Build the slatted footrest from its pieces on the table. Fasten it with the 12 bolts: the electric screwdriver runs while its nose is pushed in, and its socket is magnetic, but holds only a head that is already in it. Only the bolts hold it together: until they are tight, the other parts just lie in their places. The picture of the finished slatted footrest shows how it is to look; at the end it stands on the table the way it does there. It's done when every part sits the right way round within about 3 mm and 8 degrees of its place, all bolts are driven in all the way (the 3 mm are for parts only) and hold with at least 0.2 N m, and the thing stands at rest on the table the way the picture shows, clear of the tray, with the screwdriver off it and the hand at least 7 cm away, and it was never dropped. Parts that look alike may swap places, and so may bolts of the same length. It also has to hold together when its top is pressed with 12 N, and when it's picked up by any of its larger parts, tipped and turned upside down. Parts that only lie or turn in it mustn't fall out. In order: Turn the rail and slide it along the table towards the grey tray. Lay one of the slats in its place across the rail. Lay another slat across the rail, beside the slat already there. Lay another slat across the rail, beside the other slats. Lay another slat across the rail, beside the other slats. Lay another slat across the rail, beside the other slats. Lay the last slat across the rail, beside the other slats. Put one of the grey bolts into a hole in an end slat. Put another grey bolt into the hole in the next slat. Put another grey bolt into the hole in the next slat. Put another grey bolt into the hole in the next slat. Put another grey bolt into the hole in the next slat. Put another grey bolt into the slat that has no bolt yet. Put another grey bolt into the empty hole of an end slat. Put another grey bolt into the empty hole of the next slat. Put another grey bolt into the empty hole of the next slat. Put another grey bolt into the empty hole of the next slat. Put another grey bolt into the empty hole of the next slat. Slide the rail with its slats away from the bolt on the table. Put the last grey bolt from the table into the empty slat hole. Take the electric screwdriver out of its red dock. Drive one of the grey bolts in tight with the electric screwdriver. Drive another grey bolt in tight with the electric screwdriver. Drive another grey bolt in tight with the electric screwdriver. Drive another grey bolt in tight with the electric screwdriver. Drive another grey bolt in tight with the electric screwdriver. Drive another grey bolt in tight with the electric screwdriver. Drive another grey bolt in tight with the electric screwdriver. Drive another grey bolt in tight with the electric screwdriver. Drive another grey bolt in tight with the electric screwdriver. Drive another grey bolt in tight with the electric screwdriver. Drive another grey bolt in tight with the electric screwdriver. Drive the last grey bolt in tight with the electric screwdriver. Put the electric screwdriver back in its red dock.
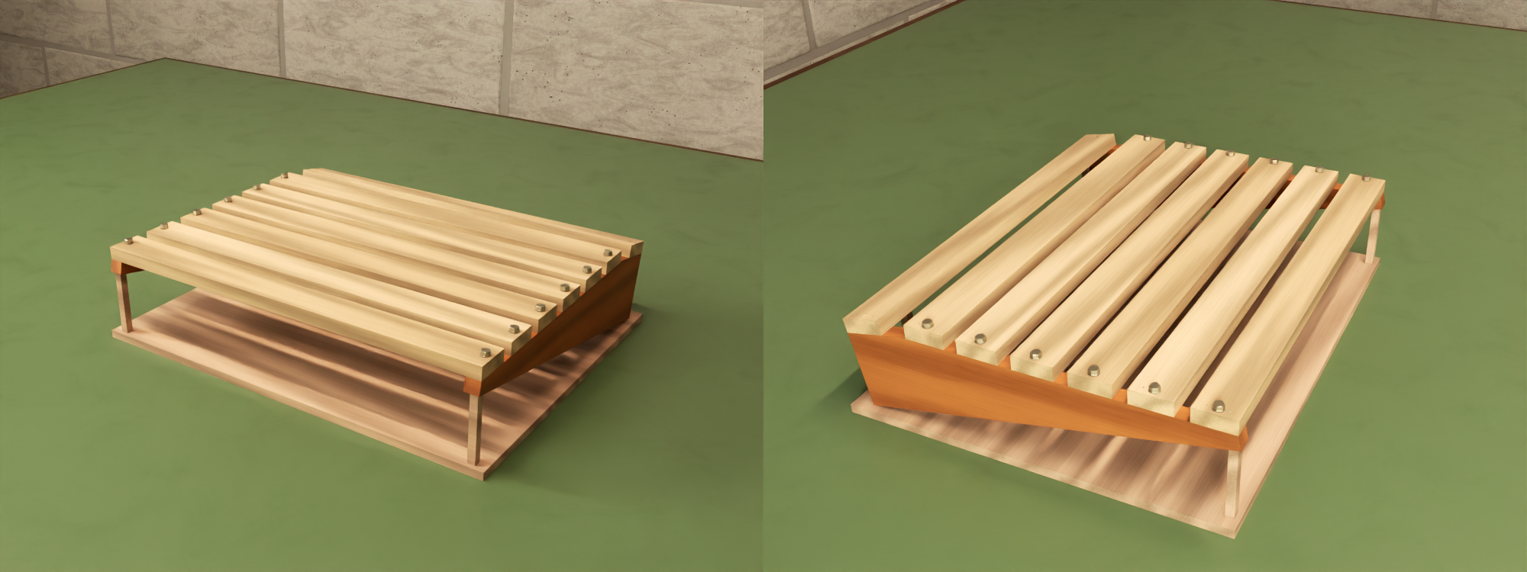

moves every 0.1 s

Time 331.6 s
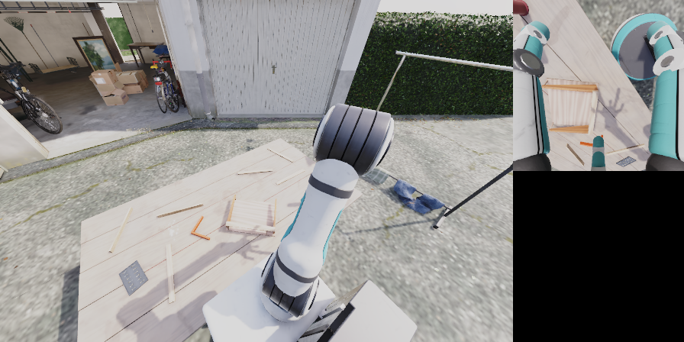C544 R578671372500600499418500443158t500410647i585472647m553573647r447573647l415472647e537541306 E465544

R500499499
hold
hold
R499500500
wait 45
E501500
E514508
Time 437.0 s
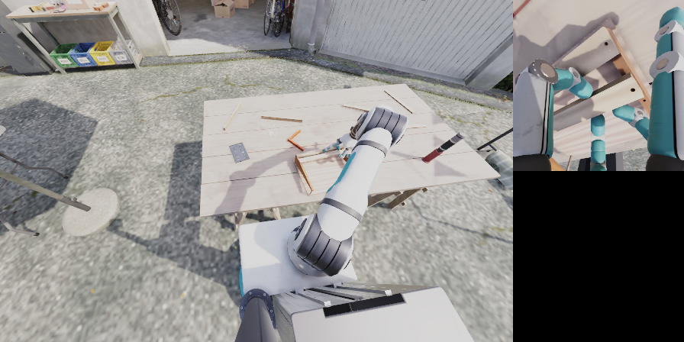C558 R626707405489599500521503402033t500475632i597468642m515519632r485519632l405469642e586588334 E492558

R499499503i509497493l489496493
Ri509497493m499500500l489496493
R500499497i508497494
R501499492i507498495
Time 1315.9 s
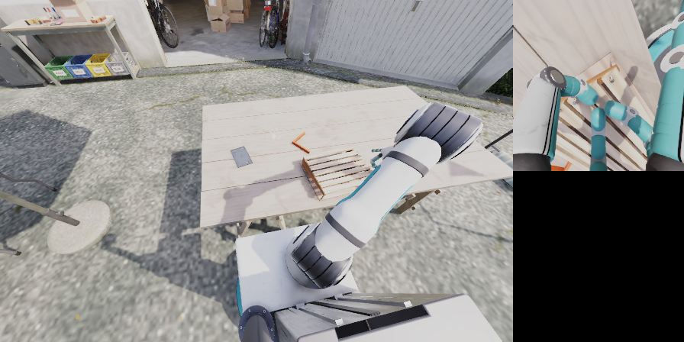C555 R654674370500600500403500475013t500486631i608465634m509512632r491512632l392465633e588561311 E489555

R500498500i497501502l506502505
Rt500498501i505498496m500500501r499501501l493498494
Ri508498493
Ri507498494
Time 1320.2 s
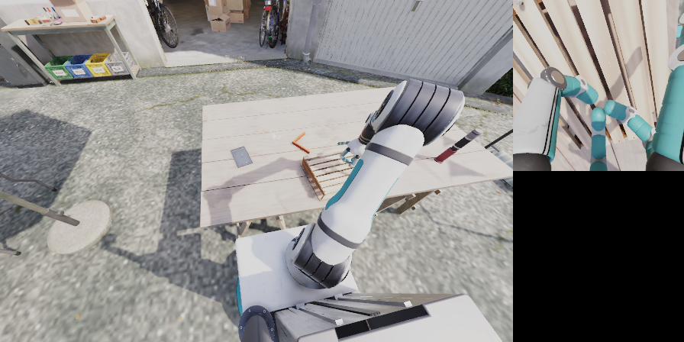C555 R616672381501600499415500448014t500485633i613463629m509512632r491512632l387464629e571550312 E489555

R448496513500489501500
R447496512500489501500
R447496512500488500500
R447498513500488500500
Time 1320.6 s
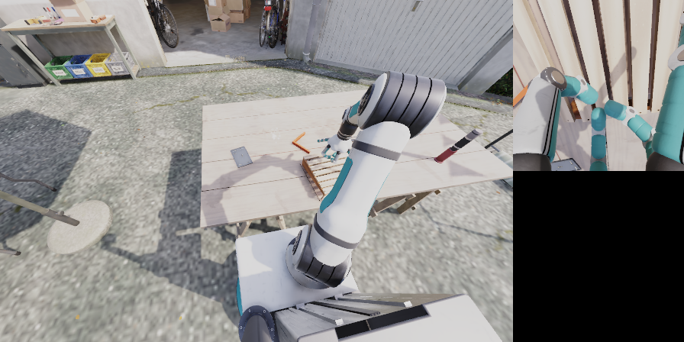C555 R594670387501600499425500434014t500485633i613463629m509512632r491512632l387464629e561547312 E489555

R446499514500489501500
R445499513500489501500
R446499513501489501500
R447500513501489501500
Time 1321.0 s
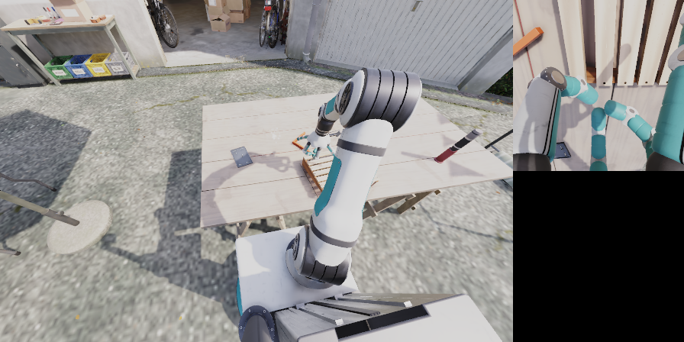C555 R571671393501600500437500423014t500485633i613463629m509512632r491512632l387464629e552546314 E489555

R448500513500488501500
R448499514500488500500
R447498513500489500500
R446498512500489501500
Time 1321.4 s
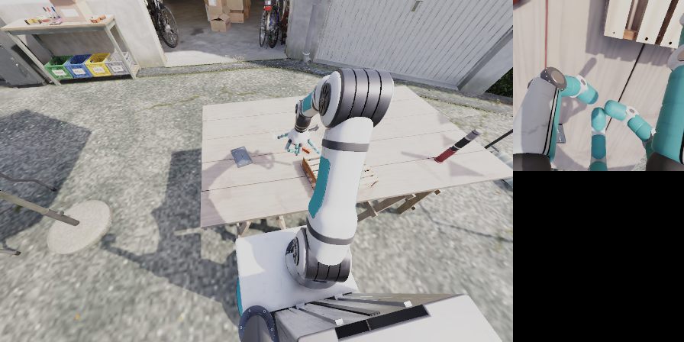C555 R548671399501600499451500413014t500485633i613463629m509512632r491512632l387464629e543547317 E489555

R448499511500489501500
R449499512500488501500
R449500513500488501500
R448501513501489501500
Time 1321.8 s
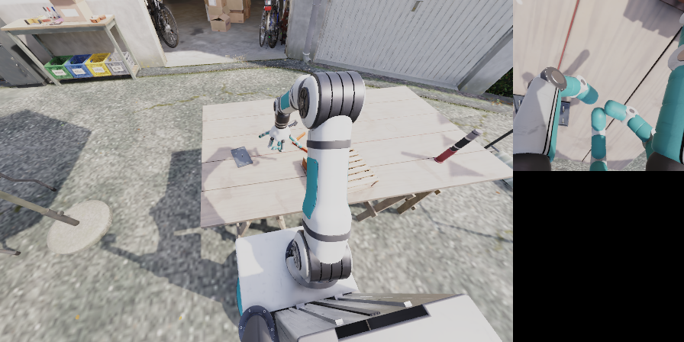C555 R526671405501600499467499406014t500485633i613463629m509512632r491512632l387464629e535550321 E489555

R447501512501489501500
R447500511500489500500
R448502512500489500500
R451505513500489501500
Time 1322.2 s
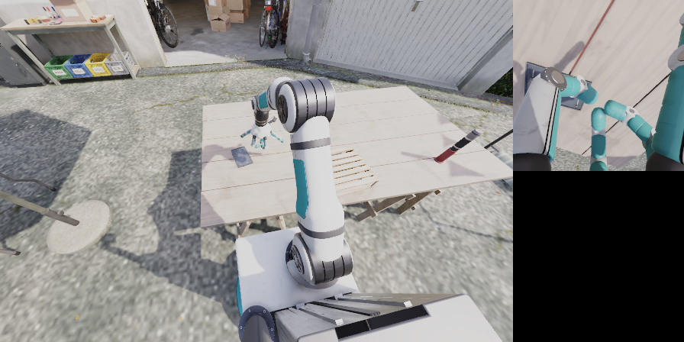C555 R503672411501600499483500402014t500485633i613463629m509512632r491512632l387464629e525555326 E489555

R453511514500489501500
R454517513501489501500
R456524511501490501500
R459529509500491501500
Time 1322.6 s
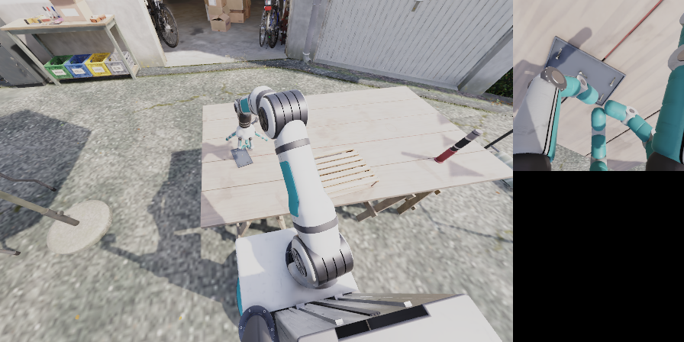C555 R484680416501600499498499400014t500485633i613463629m509512632r491512632l387464629e515565332 E489555

R465530507500492501500
R471527505501494501500
R480519504501496501500
R487512503501497500500
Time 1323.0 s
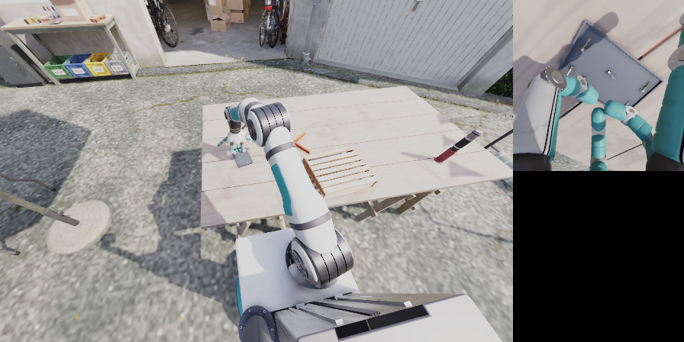C555 R473690419501600499506499400014t500485633i613463629m509512632r491512632l387464629e508577337 E489555

R494506502
hold
R501499500500500501500
hold
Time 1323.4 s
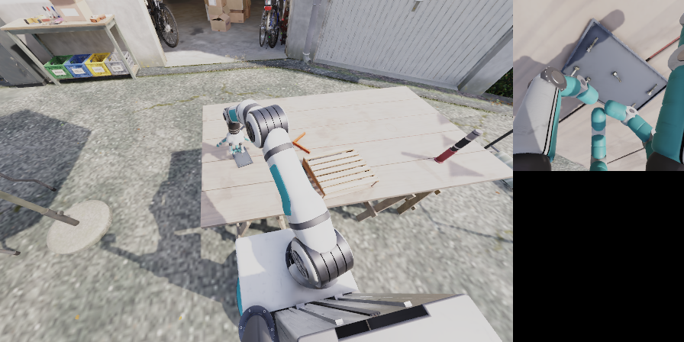C555 R471692419501600500507500400014t500485633i613463629m509512632r491512632l387464629e507579338 E489555

hold
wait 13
R502500499t500498500m501502500r499502500
R507505499t500497500
R512512498r499502500
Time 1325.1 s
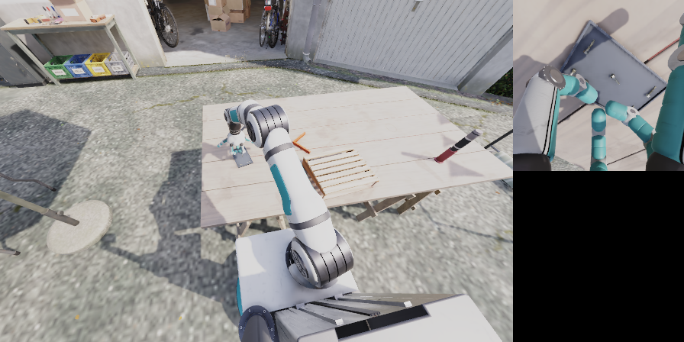C555 R473694419501600499507499400017t500483633i613463629m510513632r491514632l387464629e507579338 E489555

R516518498
R516521498
R511517499
R505510499
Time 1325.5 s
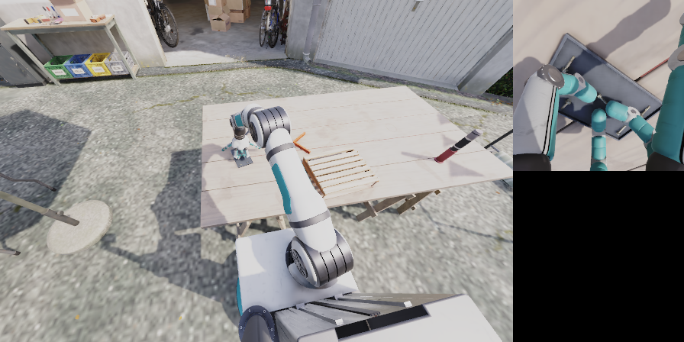C555 R478702419500600499507499400019t500482633i613463629m510514632r490514632l387464629e509582340 E489555

hold
R501500499
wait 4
R501500499
R502502499
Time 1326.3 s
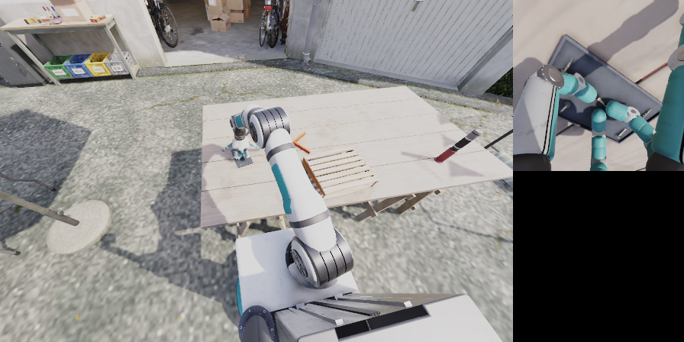C555 R478703419501600500507500400019t500482633i613463629m510514632r490514632l387464629e509582340 E489555

R502504499
R502504499
R501502499
Rr500499500
Rt500504501m498497501r502497501
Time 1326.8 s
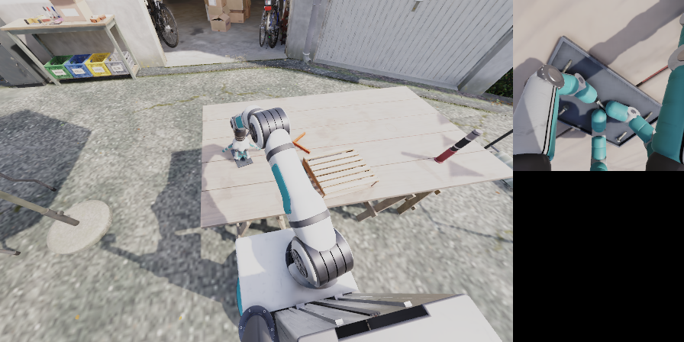C555 R478704419500600500507500400018t500483632i613463629m510514632r490514632l387464629e509583341 E489555

Rr502496501
Rt500504501
Rt500502499i499500501m499498499r501498499l501500501
Rt500504498i497501503m498497498r502497498l504501504
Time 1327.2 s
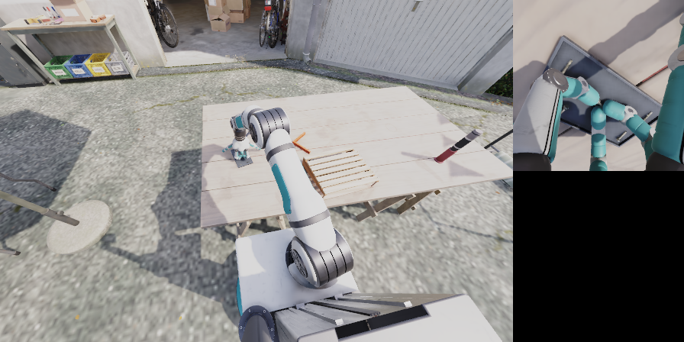C555 R478704419500600500507500400010t500488632i613463629m508511632r492510632l387464629e509583341 E489555

R501502499t500505497i494502505m497496497r503496497l506502505
Rt500503498i493502506l506502505
Rt500501500i494502505m498499500r501499500l506502505
Ri494502504r502501500l506502505
